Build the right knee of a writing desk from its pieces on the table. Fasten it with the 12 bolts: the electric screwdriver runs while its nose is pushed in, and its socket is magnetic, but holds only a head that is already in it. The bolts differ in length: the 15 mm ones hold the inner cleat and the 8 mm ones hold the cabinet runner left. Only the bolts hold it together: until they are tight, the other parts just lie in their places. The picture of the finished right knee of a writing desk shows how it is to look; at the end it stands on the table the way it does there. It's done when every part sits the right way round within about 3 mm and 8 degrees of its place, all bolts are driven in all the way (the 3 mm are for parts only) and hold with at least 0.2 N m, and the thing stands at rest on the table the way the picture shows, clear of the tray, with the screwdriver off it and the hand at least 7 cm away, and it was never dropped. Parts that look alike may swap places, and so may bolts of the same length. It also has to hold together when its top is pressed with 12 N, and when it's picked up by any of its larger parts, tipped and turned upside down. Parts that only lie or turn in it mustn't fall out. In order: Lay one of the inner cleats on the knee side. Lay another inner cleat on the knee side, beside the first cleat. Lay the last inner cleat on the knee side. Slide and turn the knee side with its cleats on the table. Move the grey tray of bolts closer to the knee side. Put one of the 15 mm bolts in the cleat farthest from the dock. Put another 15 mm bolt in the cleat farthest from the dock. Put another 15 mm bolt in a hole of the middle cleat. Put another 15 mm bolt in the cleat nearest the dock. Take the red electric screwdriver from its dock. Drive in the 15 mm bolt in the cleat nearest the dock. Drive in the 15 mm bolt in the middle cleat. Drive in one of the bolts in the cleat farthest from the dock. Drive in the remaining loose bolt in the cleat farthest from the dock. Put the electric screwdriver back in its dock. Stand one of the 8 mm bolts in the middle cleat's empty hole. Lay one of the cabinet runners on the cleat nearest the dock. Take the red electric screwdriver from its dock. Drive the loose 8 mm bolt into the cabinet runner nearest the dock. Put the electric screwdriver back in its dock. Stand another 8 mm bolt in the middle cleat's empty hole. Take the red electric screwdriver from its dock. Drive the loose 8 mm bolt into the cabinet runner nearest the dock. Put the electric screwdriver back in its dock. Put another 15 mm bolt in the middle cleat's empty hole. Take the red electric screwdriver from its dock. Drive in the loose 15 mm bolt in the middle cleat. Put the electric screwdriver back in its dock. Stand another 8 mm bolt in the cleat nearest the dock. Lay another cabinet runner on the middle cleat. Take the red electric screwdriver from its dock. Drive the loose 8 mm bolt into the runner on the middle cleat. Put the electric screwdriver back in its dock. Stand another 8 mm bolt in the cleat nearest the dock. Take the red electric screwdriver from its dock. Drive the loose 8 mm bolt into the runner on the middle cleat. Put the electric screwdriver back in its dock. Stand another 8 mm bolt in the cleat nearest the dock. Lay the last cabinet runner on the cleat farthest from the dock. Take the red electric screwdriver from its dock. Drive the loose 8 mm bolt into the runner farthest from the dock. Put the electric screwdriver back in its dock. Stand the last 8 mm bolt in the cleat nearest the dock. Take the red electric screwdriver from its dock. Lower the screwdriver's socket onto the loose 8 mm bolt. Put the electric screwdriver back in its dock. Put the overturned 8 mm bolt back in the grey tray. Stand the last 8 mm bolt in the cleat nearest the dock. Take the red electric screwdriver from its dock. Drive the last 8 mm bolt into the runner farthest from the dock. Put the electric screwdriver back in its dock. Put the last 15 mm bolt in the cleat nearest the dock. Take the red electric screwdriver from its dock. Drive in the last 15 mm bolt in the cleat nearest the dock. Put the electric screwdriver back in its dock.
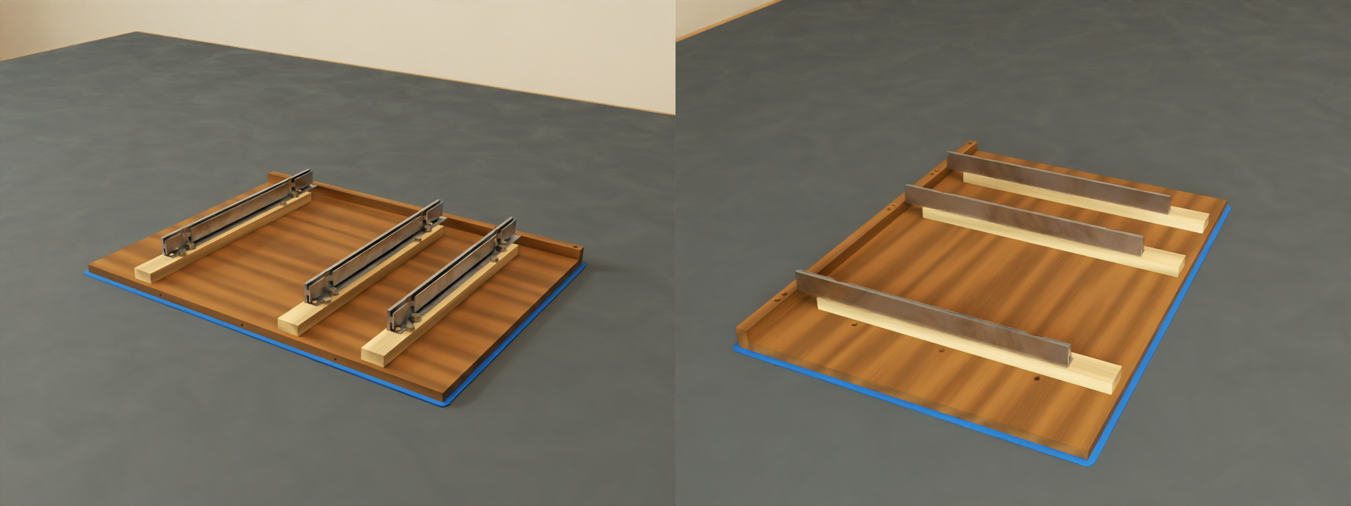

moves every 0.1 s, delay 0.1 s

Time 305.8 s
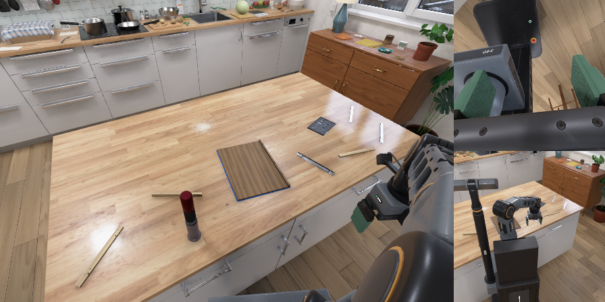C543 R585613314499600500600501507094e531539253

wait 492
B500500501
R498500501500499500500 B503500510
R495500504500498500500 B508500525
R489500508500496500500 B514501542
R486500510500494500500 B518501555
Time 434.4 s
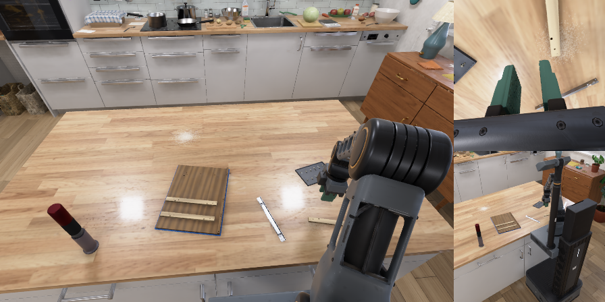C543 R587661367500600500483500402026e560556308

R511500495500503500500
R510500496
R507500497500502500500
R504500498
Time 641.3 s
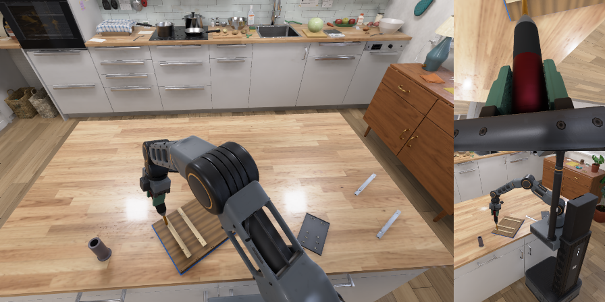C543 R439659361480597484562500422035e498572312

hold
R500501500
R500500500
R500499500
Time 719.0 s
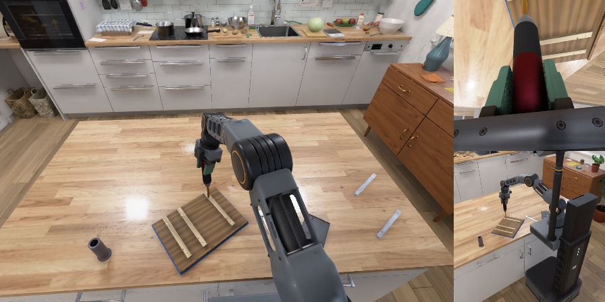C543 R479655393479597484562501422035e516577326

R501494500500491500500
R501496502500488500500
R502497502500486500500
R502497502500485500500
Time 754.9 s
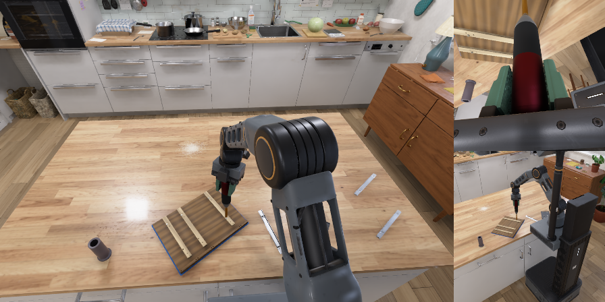C543 R498653367488597477589501455035e525557312

R466488489500501498500
R457489487500503497500
R453490487501506496500
R453492486501508496500
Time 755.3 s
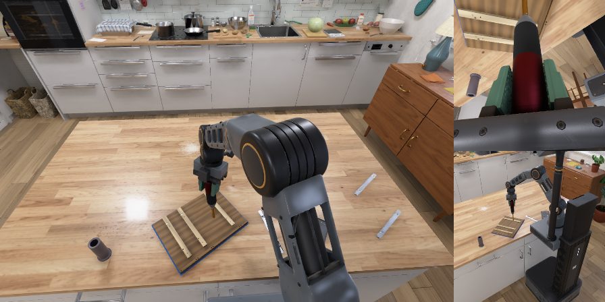C543 R483648362491597478588497452035e519556308

R454491486500511497500
R455488486500513497500
R454488486501515496500
R452490485502516496500
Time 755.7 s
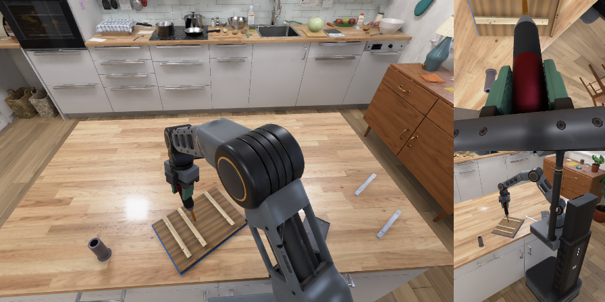C543 R462644356494598480578492438035e511557305

R452491485502517497500
R453490485502518498500
R453489486502519498500
R452488487502520499500
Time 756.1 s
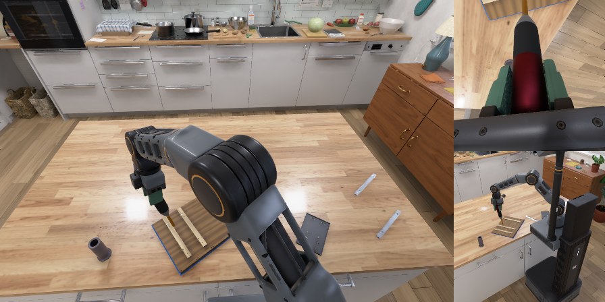C543 R441640349494599484559491419035e502560302

R451488488502519500500
R450488487502519501500
R451489486502518503500
R452489485502517504500
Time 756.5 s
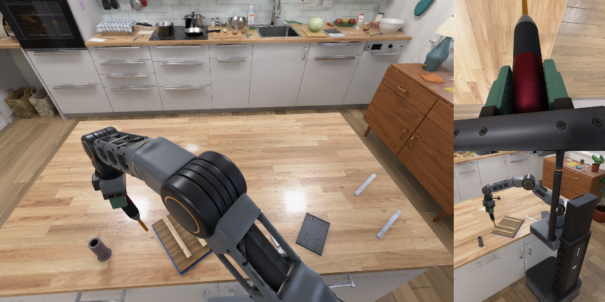C543 R420635343491599489533493406035e492566300

R453489486503515505500
R452490486503514506500
R453493486502511507500
R456498488502508508500
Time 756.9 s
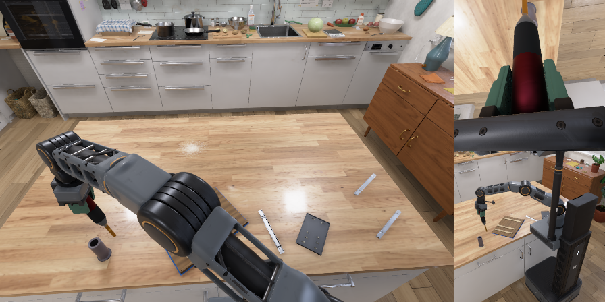C543 R401632338483598495514498401035e482575297

R467504493502505507500
R483510497
R496510500
hold
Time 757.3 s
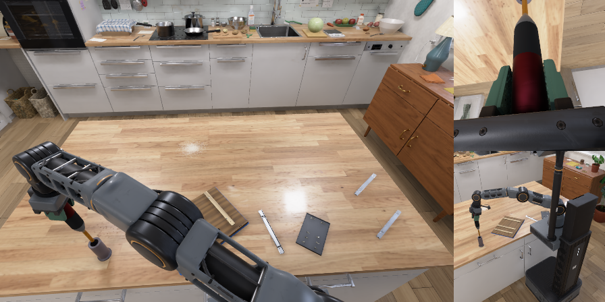C543 R387634334474597499506501400035e476586296

R501500501
hold
hold
hold
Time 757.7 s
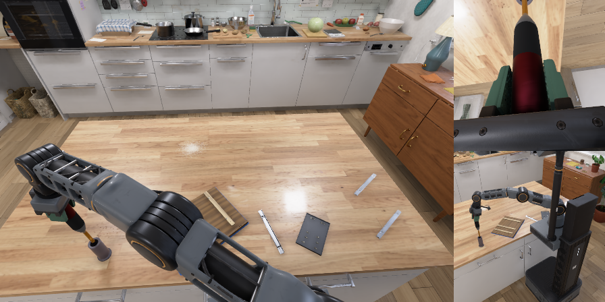C543 R387635334474597499506501400035e475586296

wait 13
R500502499
R499509499
R499517499
R500521500
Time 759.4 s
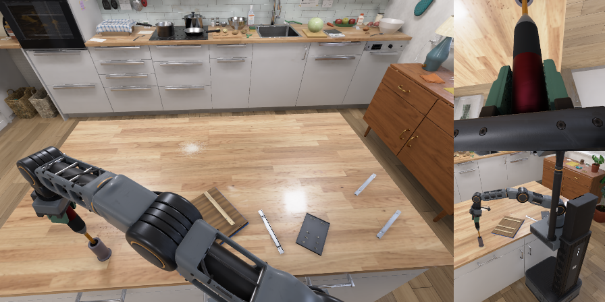C543 R387638334474597499506501400035e475587296

R501524500
R502528499
R502529499
R500523500
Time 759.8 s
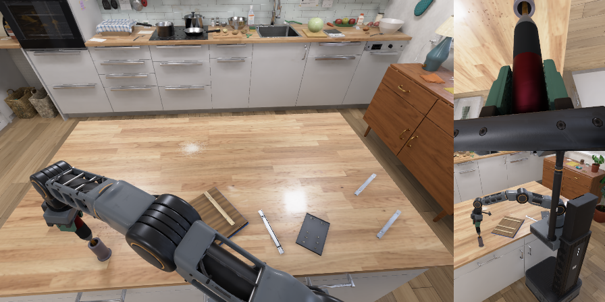C543 R387650334474597499506501400035e474588296

R499516500
R500512500
R501510499
R501508500
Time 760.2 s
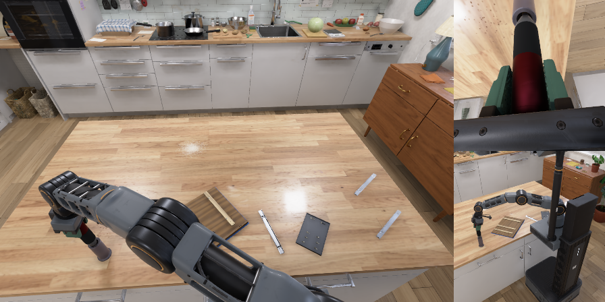C543 R386658334474597499506501400035e473592297

R501506500
hold
hold
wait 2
R501500499499500499521
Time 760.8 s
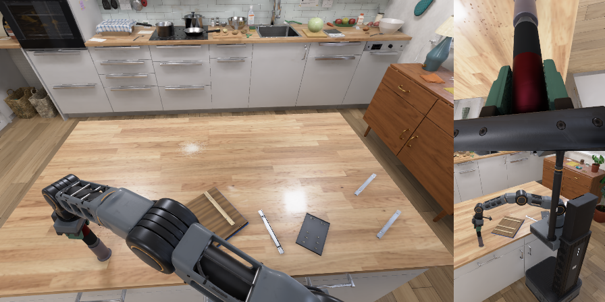C543 R386660334474597500506502400035e473592297

hold
hold
hold
hold
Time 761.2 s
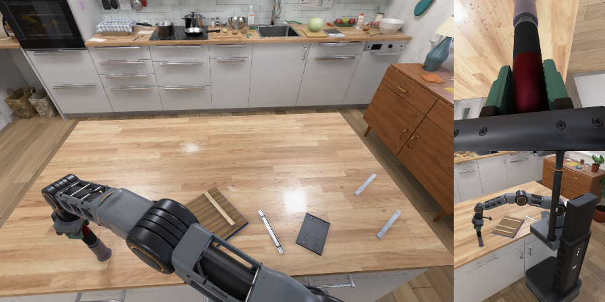C543 R386660334474597500506501400038e473593297

hold
hold
hold
hold
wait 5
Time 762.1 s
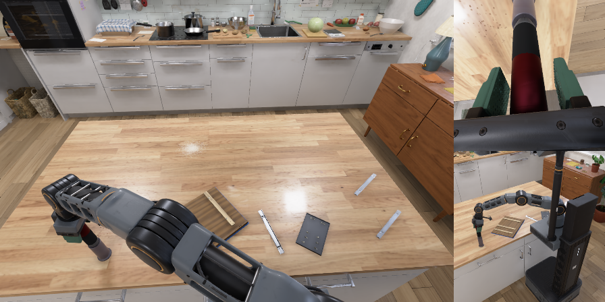C543 R387661334475597499506501400056e473593297

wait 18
R500498500
R501490500
R501480501
R501470501
R501465501500500500460
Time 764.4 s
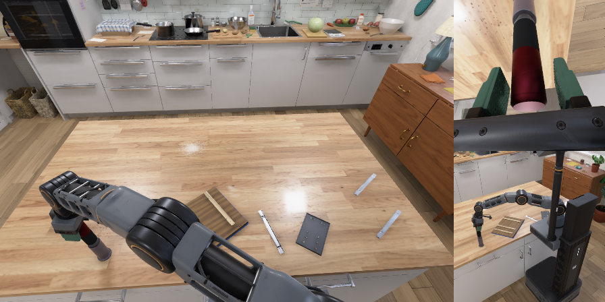C543 R387656334475597499506501400056e473591297

R507468503500500501460
R516475507500501502460
R528489515500502502500
R538502521501502502461
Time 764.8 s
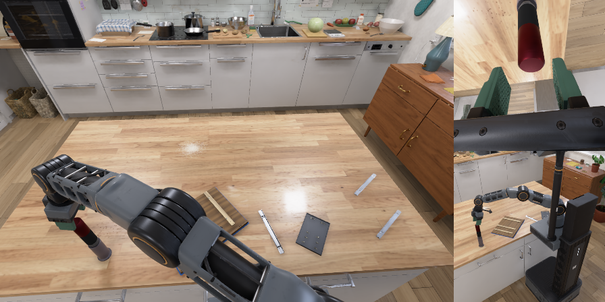C543 R390643335473596499505501400048e478582296

R543510522501502503500
R545511521501503504500
R546510522501503504500
R544510523501503504500
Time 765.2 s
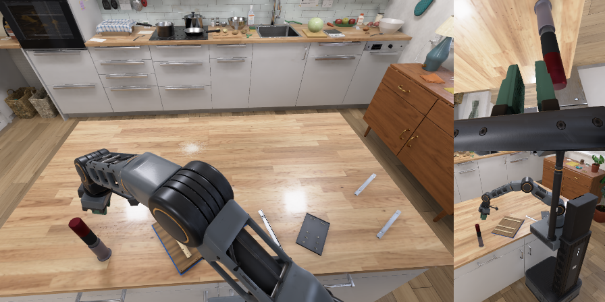C543 R408646345468595502501502400016e489569299

R544512525501503504500
R544514526501503504500
R544513526501503505500
R545512524501504505500
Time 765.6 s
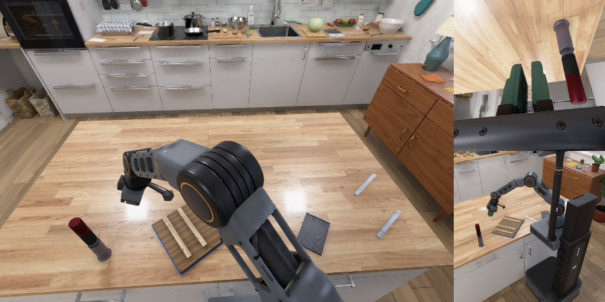C543 R427651355462592505497504400009e499562302

R547512520501504505500
R548512517501504505500
R549512515501504505500
R548512513501504505500
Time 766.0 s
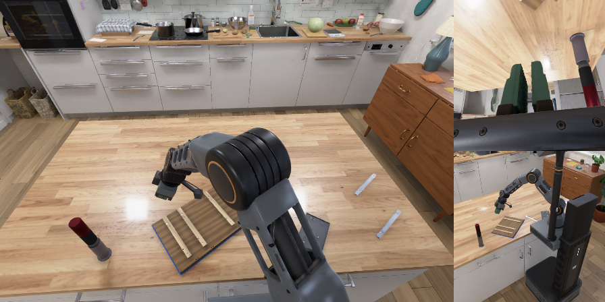C543 R447656365455589509490505401009e509559306

R549512512502504506500
R548512511502504506500
R549513509501504506500
R548514506501503506500
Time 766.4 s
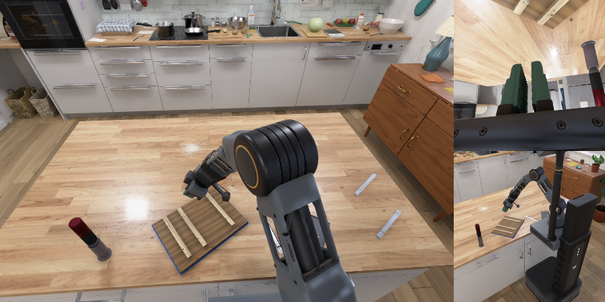C543 R469661370448584514483506402009e518558310

R548513502502504506500
R547512499502504506500
R549512495502504505500
R550514492501504505500
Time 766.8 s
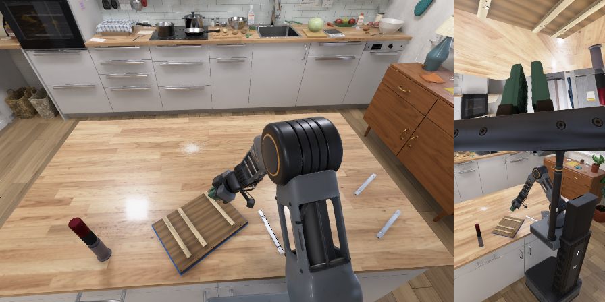C543 R490667371441578519477506403009e529558315

R549513491501504506500
R546512492501504506500
R546513490501504506500
R546514487501504506500
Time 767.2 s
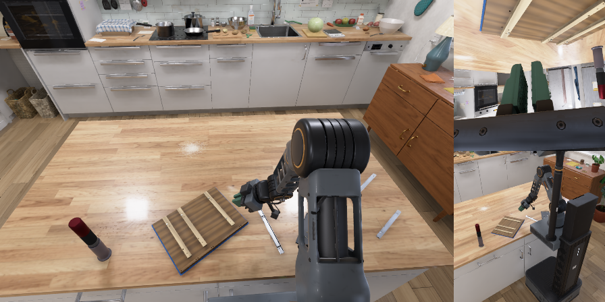C543 R511672368435572525470506405009e542561318

R547514487501504505500
R546513488502504505500
R545513489501504505500
R546513489501504505500
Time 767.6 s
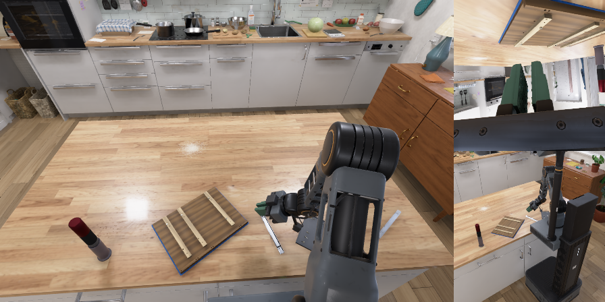C543 R531678363431566530464505407009e557566320

R547512487501503505500
R549511485501503505500
R550511485501503505500
R548512486501503504500
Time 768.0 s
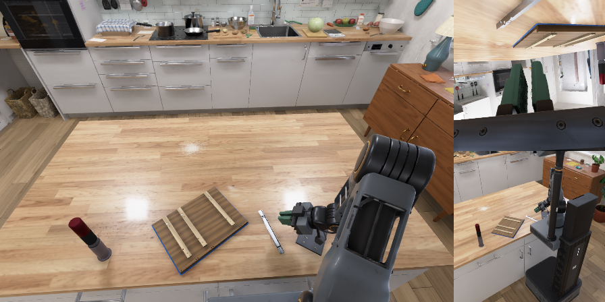C543 R550683358428560535459504409009e575573318

R547513487501503504500
R545513489501503504500
R546514488500503504500
R546514486500503503500
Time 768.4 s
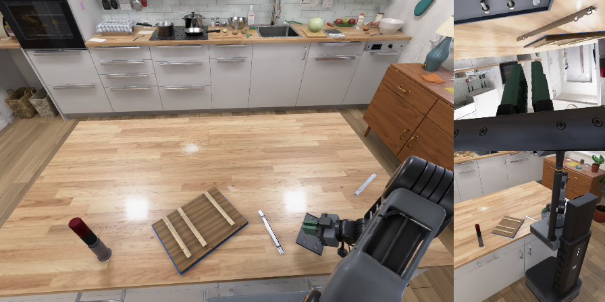C543 R573689351426554540454502411009e590582312

R546513486500502503500
R543512489500502502500
R533510493500501501500
R521506496
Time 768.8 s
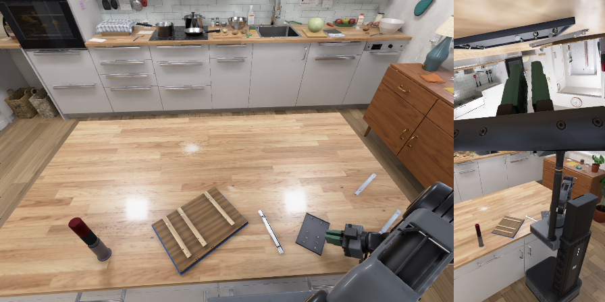C543 R593694345424550543451500413009e601593305

R510503498
hold
hold
hold
